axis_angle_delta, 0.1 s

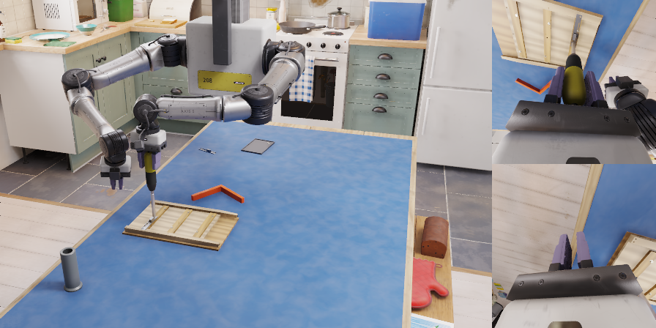R 477 -252 81, -24 -17 -96, -41 91 -6, 13. L 564 -77 216, 4 0 -100, 3 -100 0, 32. Base. Camera 1893 640 877, -87 -27 -41, -30 96 0

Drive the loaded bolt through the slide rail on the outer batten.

right position: 0.0 0.0 0.0
left position: -0.3 0.0 0.0; rotation: 0.19 -0.98 0.04 0.6; gripper: 0.0
base: 0.0 0.0 0.0
